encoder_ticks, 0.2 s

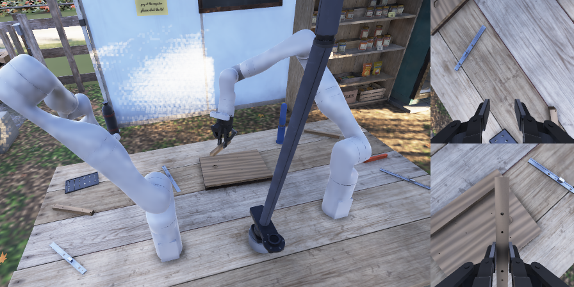R joints 10 48 -46 83 23 60 83, 462 19 900, -12 17 -98, 67 75 5, 18. L joints -82 32 -62 114 19 50 137, 377 490 928, 12 -20 -97, -80 56 -21, 42. Camera -545 268 1596, 81 -17 -56, -24 -97 -5
2158,2591,1530,2987,2313,2732,2994,18,1114,2411,1339,3349,2269,2611,3611,42

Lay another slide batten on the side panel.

2201,2605,1526,2983,2387,2747,3089,0,1126,2425,1402,3325,2320,2621,3598,42
